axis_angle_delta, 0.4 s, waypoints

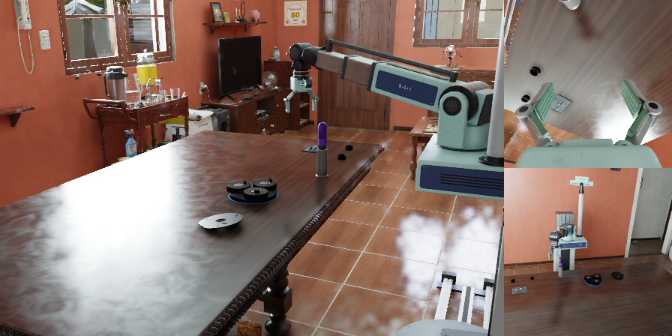R 658 -248 233, 0 0 -100, 77 63 0, 96. Base. Camera -27 1610 578, 42 -86 -28, -90 -43 -2

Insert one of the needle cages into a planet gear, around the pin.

position: 0.1 0.1 0.0; rotation: -0.90 0.39 0.16 0.1
base: 0.0 -9.3 0.0
